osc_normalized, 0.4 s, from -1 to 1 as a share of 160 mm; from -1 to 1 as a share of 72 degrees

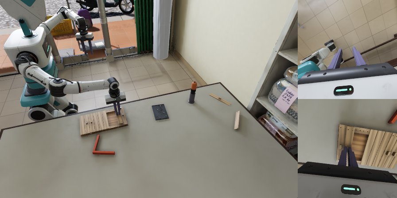R 533 -431 810, 0 1 -100, -100 -2 0, 7. L 400 171 993, 1 0 -100, 95 -30 1, 43. Base. Camera 500 -1392 1761, 19 72 -66, 96 -27 -2

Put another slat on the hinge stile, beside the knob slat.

[-0.011, -0.021, -0.097, 0.000, 0.000, 0.000, 1.00, 0.000, 0.000, 0.000, 0.000, 0.000, 0.000, 0.32, 0.000, 0.000, 0.000]
